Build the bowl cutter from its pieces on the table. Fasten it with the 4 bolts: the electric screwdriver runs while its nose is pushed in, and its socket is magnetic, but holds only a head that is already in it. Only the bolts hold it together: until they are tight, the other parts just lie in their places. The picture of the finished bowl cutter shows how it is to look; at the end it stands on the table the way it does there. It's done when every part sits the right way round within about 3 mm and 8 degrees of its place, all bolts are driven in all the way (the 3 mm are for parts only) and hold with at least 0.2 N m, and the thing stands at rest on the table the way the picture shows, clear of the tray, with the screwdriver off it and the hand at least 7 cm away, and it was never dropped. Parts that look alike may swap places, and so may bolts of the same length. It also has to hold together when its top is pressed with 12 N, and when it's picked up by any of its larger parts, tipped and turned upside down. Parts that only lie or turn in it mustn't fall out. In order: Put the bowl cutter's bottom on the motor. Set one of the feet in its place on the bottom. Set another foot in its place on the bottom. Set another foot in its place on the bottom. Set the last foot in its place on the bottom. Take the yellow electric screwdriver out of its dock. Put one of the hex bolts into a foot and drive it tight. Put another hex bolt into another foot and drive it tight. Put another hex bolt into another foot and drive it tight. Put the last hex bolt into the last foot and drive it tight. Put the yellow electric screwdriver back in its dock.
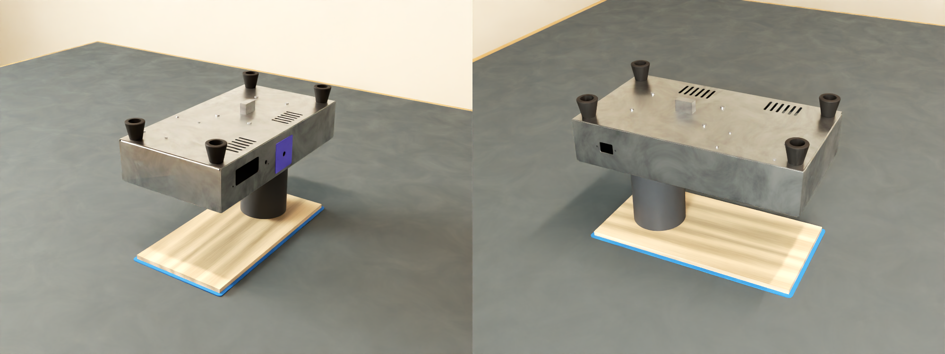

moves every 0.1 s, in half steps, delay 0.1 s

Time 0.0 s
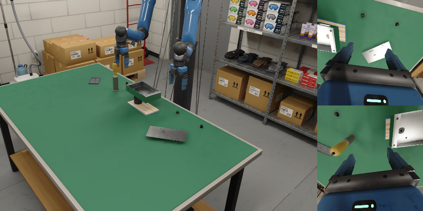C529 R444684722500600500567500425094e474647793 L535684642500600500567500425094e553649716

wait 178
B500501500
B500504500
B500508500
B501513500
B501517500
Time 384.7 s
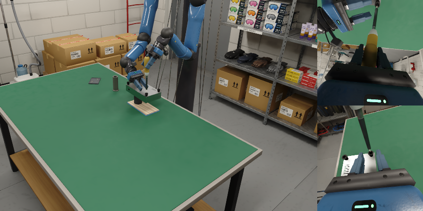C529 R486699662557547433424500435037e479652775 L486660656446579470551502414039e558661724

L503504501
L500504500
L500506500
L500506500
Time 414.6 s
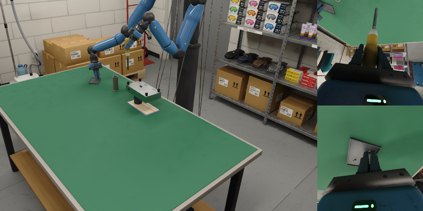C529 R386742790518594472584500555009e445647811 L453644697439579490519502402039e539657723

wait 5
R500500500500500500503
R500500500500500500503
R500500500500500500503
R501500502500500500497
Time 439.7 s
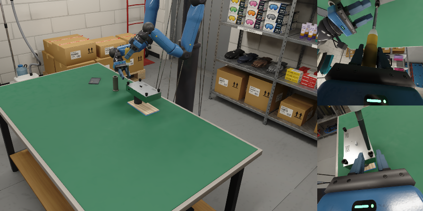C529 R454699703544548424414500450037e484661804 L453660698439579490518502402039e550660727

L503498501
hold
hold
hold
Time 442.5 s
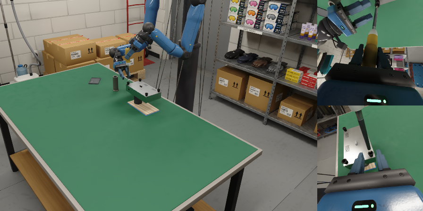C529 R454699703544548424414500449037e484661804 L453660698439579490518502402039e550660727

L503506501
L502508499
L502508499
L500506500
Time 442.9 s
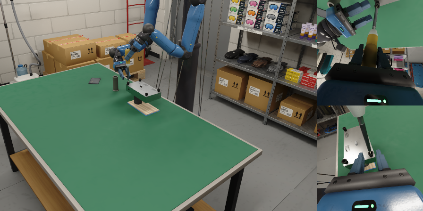C529 R454699703544548424414500449037e484661804 L453663698439579490518502402039e551660728

L500506500
L501508502
L503508501
L502506499
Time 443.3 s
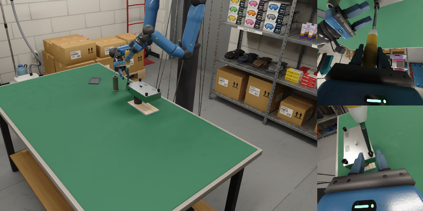C529 R454699703544548424414500449037e484661804 L453665698439579490518502402039e552660728

L502506499
L500504500
L500504500
L500506500
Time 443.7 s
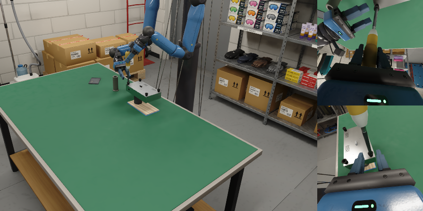C529 R454699703544548424414500449037e484661804 L453666697439579490518502402039e553661728

L503506501
L503506501
L500498500
hold
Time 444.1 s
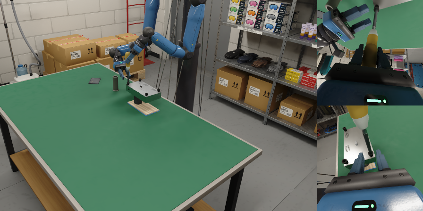C529 R454699703544548424414500449037e484660804 L453667697439578490518502402039e554661729

hold
hold
hold
hold
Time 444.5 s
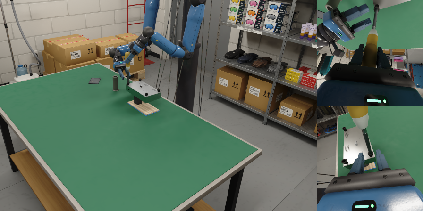C529 R454699703544548424414500449037e484661804 L453667697439579490518502402039e554661729

L500500500
L500504500
L500506500
L500508500
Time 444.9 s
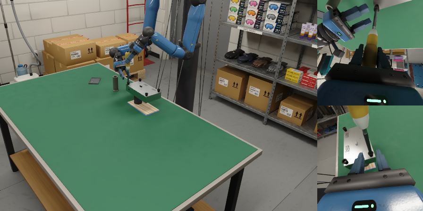C529 R454699703544548424414500449037e484660804 L453667697439579490518502402039e554661729

L500508500
L500510500
hold
hold
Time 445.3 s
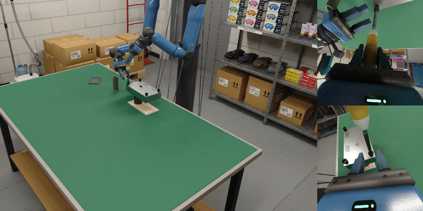C529 R454699703544548424414500449037e484660804 L453668697439578490518502402039e554661729

L500510500
hold
hold
L500510500
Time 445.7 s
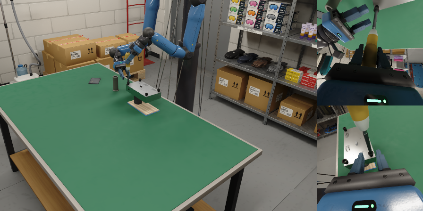C529 R454699703544548424414500449037e484661804 L453668698439578490518502402039e554661729

hold
hold
L497510499
hold
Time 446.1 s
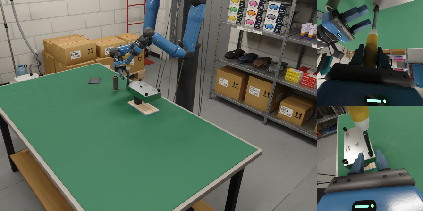C529 R454699703544548424414500449037e484661804 L453668698439578490519502402039e555661729

L500510500
L500510500
hold
hold
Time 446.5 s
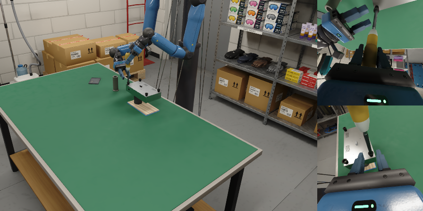C529 R454699703544548424414500449037e484661804 L453669697439578490519502402039e555661729

L500512500
hold
L500510500
hold
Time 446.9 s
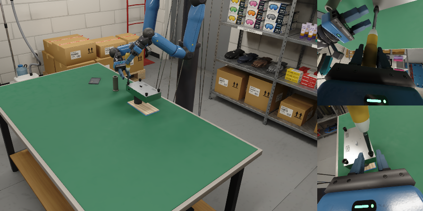C529 R454699703544548424414500449037e484661804 L453669698439578490519502402039e555661729

hold
hold
L497510499
hold
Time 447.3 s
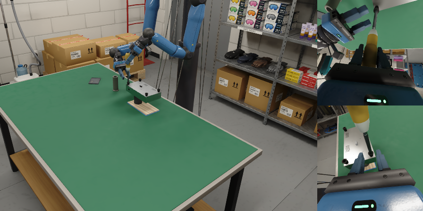C529 R454699703544548424414500449037e484661804 L453669698439578490519502402039e555661729

L500510500
L500510500
hold
hold
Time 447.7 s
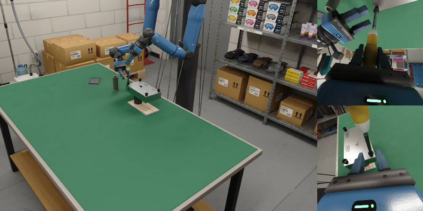C529 R454699703544548424414500449037e484661804 L453669697439578490519502402039e555661729

hold
L500510500
hold
L500512500
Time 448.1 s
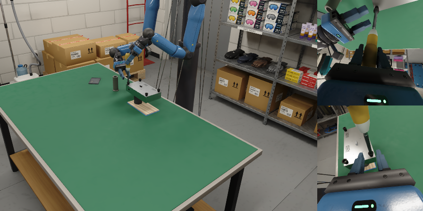C529 R454699703544548424414500449037e484661804 L453669697439578490519502402039e555661729

hold
hold
L497510499
hold
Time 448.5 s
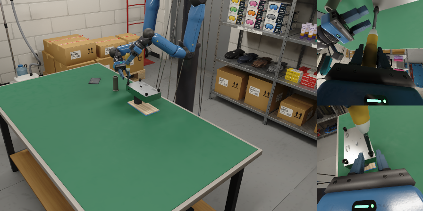C529 R454699703544548424414500449037e484661804 L453669698438578490519502402039e555661729

hold
L500510500
L500512500
hold
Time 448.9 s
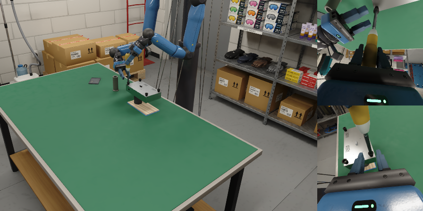C529 R454699703544548424414500449037e484661804 L453670697439578490519502402039e555661729

hold
hold
hold
hold
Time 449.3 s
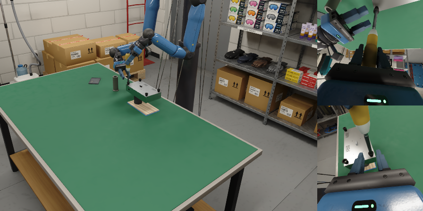C529 R454699703544548424414500449037e484661804 L453670698439578490519502402039e555661729

hold
hold
hold
hold
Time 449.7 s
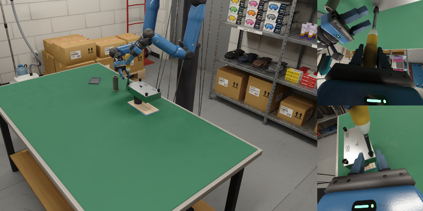C529 R454699703544548424414500449037e484661804 L453670697439578490519502402039e555661729

hold
hold
hold
hold
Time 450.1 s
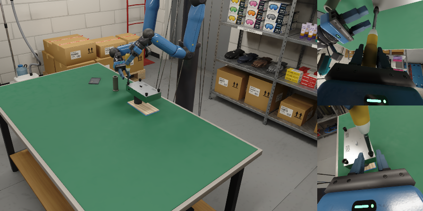C529 R454699703544548424414500449037e484661804 L453670697439578489520502402039e555661729

hold
hold
hold
L500512500
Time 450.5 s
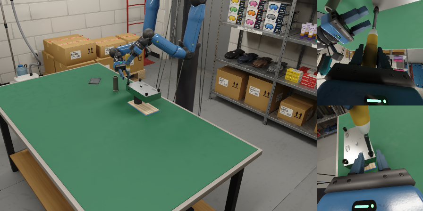C529 R454699703544548424414500449037e484661804 L453670697439578490519502402039e555661729

hold
hold
hold
hold
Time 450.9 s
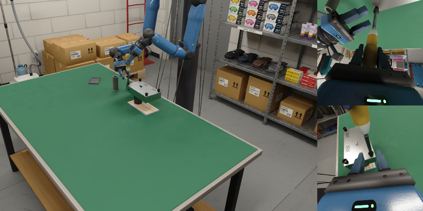C529 R454699703544548424414500449037e484661804 L453670698438578490519502402039e555661729

hold
hold
hold
hold
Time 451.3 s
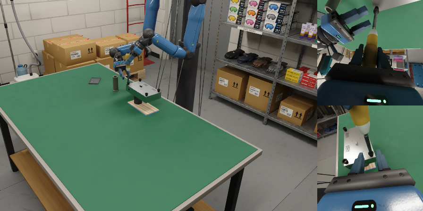C529 R454699703544548424414500449037e484661804 L453670698438578490518502402039e555661729

hold
hold
hold
hold
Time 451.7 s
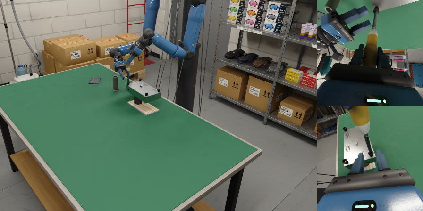C529 R454699703544548424414500449037e484661804 L453670698438578490518502402039e555661729

hold
hold
hold
hold
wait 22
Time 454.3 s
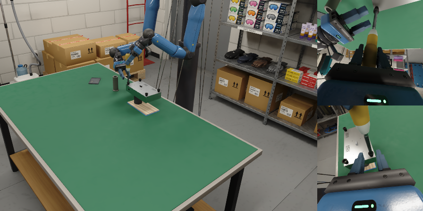C529 R454699703544548424414500449037e484661804 L453670698438578490518502402039e555661729

hold
hold
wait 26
R495500504499500503500 L497510499
R482498520496502512500 L497504499
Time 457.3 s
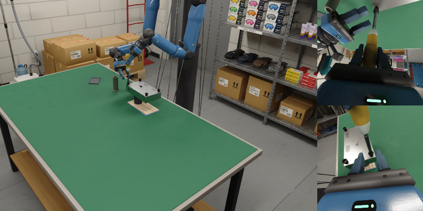C529 R454699703544548424414499449037e484661804 L453670698438578490518502402039e555661729

R467498537495502526500 L499498498
R447506551495500541500 L500494500
R434518561497498551500 L501490502
R427528566500492558500 L501484502
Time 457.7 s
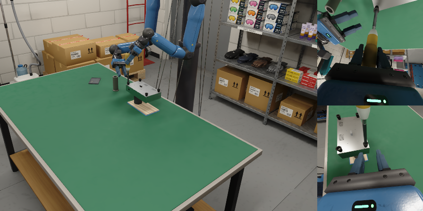C529 R445700712531554422416477450037e487661808 L453669697439579490518502402039e554661729

R425532566506486562471 L501474502
R428534561510480563500 L502472499
R431532558513476564500 L502472499
R434530555516472562500 L500474500
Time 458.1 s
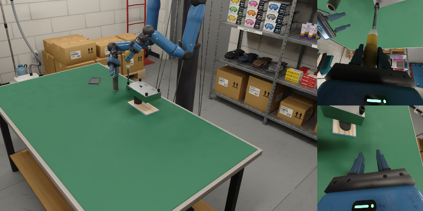C529 R430706725514565426438447442037e489661811 L453664697439579490518502402039e552660728

R435528554519470559500 L498474501
R437526553522468556500 L500476500
R440526554525464552500 L500478500
R440526554528462549500 L500480500
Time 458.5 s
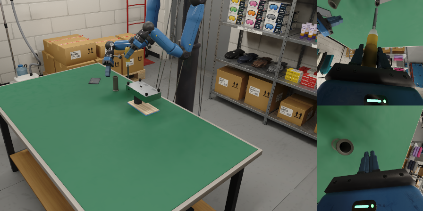C529 R415712737498577436481437425005e488661811 L453659697439579490518502402039e549660727

R442526553531460546500 L500482500
R441526552532458543500 L500484500
R440528554535456538500 L500484500
R439526559538454535500 L500486500
